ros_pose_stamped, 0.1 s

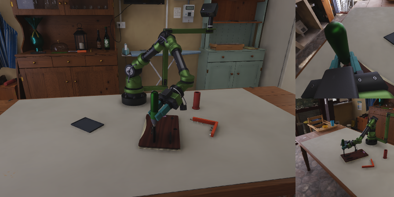R 529 44 148, 43 -74 -51, -86 -50 1, 32. Camera 1257 -93 507, -92 14 -36, 15 99 0
pose: {position: {x: 0.5293, y: 0.0442, z: 0.1476}, orientation: {x: 0.755, y: -0.432, z: 0.426, w: 0.248}}
gripper: {position: 0.0324}

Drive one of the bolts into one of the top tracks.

pose: {position: {x: 0.5287, y: 0.0433, z: 0.1463}, orientation: {x: 0.755, y: -0.433, z: 0.425, w: 0.248}}
gripper: {position: 0.0225}
